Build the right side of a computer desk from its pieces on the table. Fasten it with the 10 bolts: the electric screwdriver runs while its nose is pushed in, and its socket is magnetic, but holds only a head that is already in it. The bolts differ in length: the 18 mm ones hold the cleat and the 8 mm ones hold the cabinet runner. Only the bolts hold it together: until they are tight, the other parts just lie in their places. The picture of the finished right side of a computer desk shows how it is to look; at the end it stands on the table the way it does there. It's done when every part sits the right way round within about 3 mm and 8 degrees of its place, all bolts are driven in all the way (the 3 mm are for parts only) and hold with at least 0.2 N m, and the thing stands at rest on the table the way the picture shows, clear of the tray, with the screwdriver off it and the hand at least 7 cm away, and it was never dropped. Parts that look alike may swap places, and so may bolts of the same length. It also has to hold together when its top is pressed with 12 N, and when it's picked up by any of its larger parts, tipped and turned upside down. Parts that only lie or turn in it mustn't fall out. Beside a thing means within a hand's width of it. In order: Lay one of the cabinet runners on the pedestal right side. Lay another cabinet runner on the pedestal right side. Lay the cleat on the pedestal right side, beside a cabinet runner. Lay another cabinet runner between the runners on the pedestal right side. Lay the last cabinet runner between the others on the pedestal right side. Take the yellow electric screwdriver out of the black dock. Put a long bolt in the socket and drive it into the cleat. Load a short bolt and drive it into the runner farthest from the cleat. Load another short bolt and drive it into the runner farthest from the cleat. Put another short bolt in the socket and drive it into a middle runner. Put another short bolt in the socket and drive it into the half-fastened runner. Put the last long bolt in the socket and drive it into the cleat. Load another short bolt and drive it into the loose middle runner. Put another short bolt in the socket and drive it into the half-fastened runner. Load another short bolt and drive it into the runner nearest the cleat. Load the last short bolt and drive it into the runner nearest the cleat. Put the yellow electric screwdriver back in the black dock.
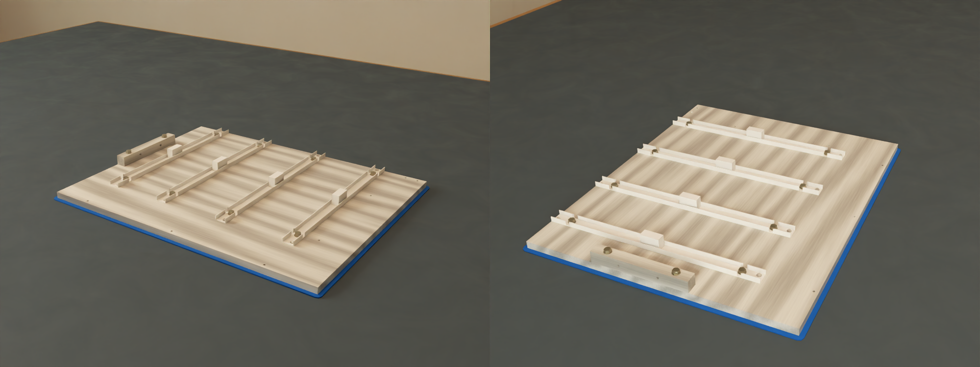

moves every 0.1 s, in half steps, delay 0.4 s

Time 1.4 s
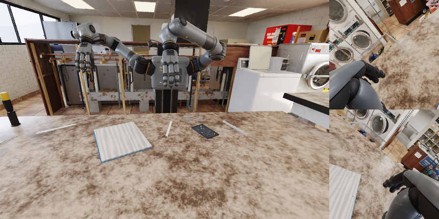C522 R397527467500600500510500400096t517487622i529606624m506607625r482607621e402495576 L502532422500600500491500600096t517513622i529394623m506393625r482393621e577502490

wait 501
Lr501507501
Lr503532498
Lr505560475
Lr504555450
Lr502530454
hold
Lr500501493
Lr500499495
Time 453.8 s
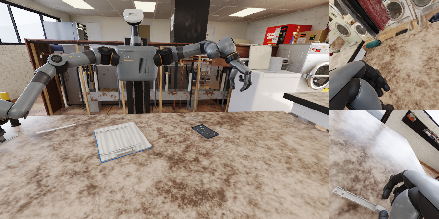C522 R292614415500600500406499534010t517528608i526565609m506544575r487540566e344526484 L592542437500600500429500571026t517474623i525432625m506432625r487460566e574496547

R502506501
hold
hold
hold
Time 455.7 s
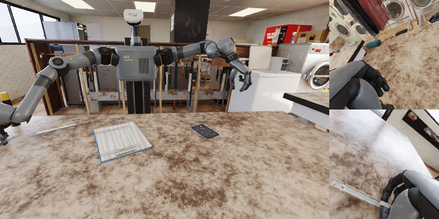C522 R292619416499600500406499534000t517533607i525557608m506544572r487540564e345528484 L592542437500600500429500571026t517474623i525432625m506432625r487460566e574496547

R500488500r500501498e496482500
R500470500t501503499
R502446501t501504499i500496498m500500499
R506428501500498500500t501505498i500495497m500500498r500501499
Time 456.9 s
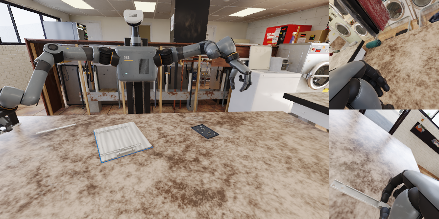C522 R306600416499600500401499515000t517534607i525556609m506545564r486543557e335510493 L592542437500600500429500571026t517474623i525432625m506432625r487460566e574497547

R599502502501458498500
R598502503501458498500e502492501
R599502502500456500500
R603498499500456500500
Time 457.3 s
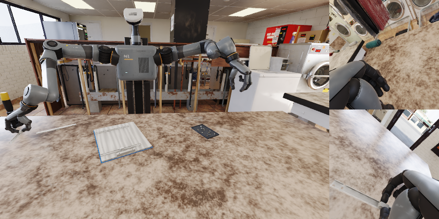C522 R328599416499600500402499482000t517534607i525556609m506545563r486543557e333506497 L592542437500600500429500571026t517474623i525432625m506432625r487460566e574495547

R602498501501458498500
R598496503501458498500
R598494503499456497500
R601494502499456497500e511500481
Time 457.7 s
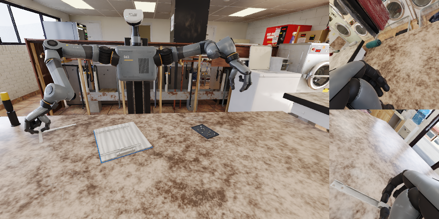C522 R353599416499600500415499447000t517534607i525556609m506545563r486543557e333505497 L592542437500600500429500571026t517474623i525432625m506432625r487460566e574496547

R602498501500458500500
R600498500500458500500
R599502502501456498500
R601502502500456500500e523508471
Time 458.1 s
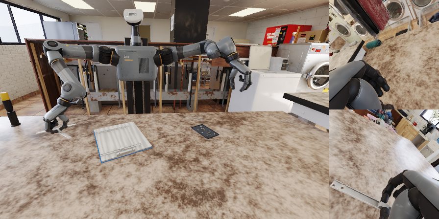C522 R372598417500600499434499425000t517534607i525556609m506545563r486543557e334506496 L592542437500600500429500571026t517474623i525432625m506432625r487460566e574496547

R599500502500458500500 Le500506500
R599494502501458498500
R599492502499456497500
R598498501498456499500
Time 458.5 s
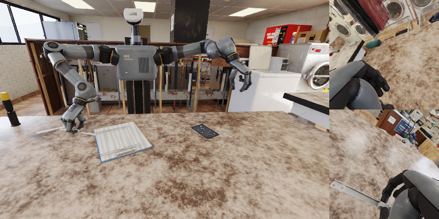C522 R395598418500600500463500407000t517534607i525556609m506545563r486543557e338508490 L592542437500600500429500571026t517474623i525432625m506432625r487460566e574495547

R598498501500458500500
R596502504501460498500
R586514506499464497500
R573528505498470499500e541520471
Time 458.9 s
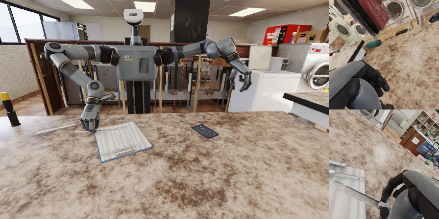C522 R419597418500600499499499400000t517534607i525556609m506545563r486543557e346510480 L592542437500600500429500571026t517474623i525432625m506432625r487460566e574496547

R548542501500482500500 Le500500500
R521554502501492498500
R505554504t502505498i500494496e512534494
R500538500498500499500
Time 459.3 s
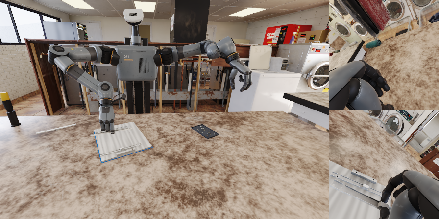C522 R439601419500600499527499404000t517534607i525556609m506545563r486543557e355514473 L592542437500600500429500571026t517474623i525432625m506432625r487460566e574495547

R499524502
hold
R500500500
hold
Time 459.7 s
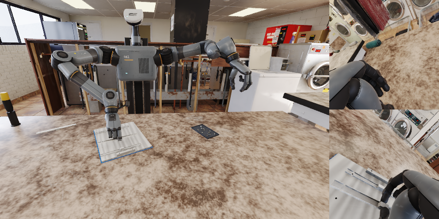C522 R442611419500600499530499405000t517534607i525556609m506545563r486543557e359520471 L592542437500600500429500571026t517474623i525432625m506432625r487460566e574496547

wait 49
R499504502504500502500
R497510505507498503500
R497512505509498504500
R496512505507498503500
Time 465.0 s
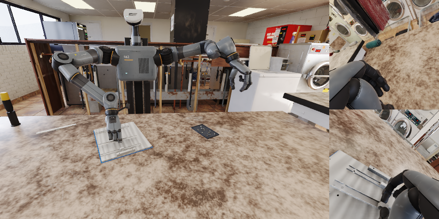C522 R442612420500600499530499405000t517534607i525556609m506545563r486543557e359521471 L592542437500600500429500571026t517474623i525432625m506432625r487460566e574496547

R496512503505498503500
R499510502
R501506498
hold
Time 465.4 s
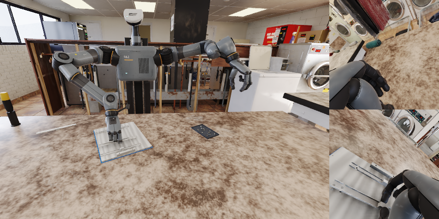C522 R441614421498600504531505405000t517534607i525556609m506545563r486543557e360521471 L592542437500600500429500571026t517474623i525432625m506432625r487460566e574496547

hold
hold
hold
hold
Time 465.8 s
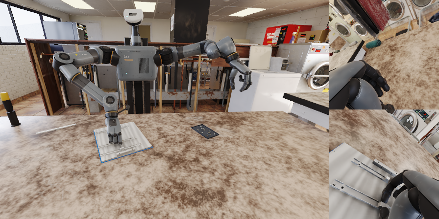C522 R441616421497600506532507405000t517534607i525556609m506545563r486543557e361521470 L592542437500600500429500571026t517474623i525432625m506432625r487460566e574496547

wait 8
Rt501505499
hold
hold
Rt502506498
hold
hold
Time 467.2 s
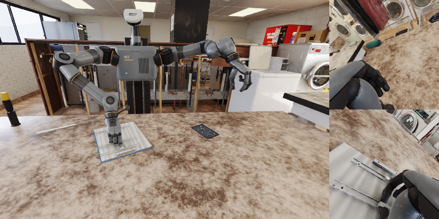C522 R441616421497600506532507405000t517533608i525555609m506545563r486543557e361521470 L592542437500600500429500571026t517474623i525432625m506432625r487460566e574496547

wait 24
Rt501506497
hold
hold
hold
hold
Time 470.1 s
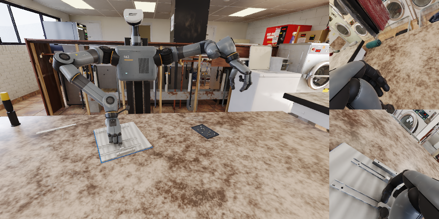C522 R441616421497600506532507405000t517534608i525555609m506545563r486543557e361521470 L592542437500600500429500571026t517474623i525432625m506432625r487460566e574496547

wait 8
R500502500i500495497
R500504500
Ri500495497
hold
Ri500496499
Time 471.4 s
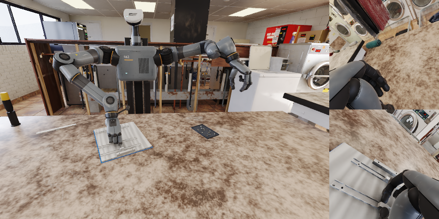C522 R441616421497600506532507405000t517534608i525555609m506545563r486543557e361521470 L592542437500600500429500571026t517474623i525432625m506432625r487460566e574496547

hold
hold
Rt501506498
Ri500496499
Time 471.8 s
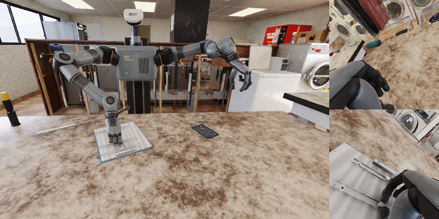C522 R441616421497600506532507405000t517535607i525553607m506545563r486543557e361521470 L592542438500600500429500571026t517474623i525432625m506432625r487460566e574496547

hold
hold
Rt501506498
Ri500496498
